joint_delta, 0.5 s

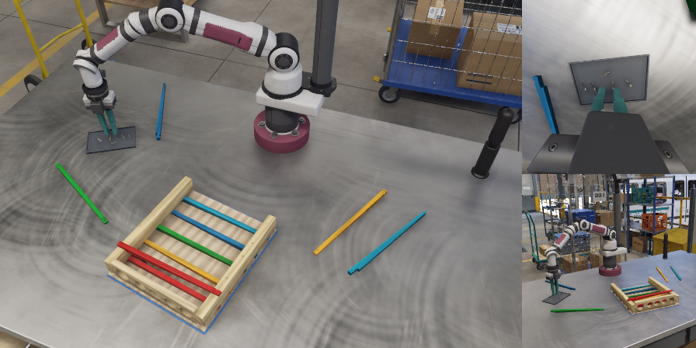R joints 69 62 62 -18 66 -107, 192 -487 790, 0 1 -100, 35 -94 -1, 15. Camera 1027 354 1741, -63 -26 -73, -36 93 -2

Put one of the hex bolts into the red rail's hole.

R504518466495515388500
